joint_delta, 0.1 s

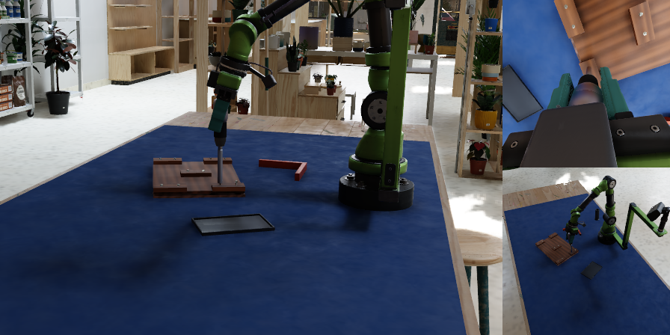R joints 3 2 13 122 -14 47 -11, 365 64 168, 28 4 -96, 17 -99 1, 37. Camera -34 1545 434, 20 -95 -23, -98 -21 2

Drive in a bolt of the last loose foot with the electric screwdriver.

R500503500507503485506463
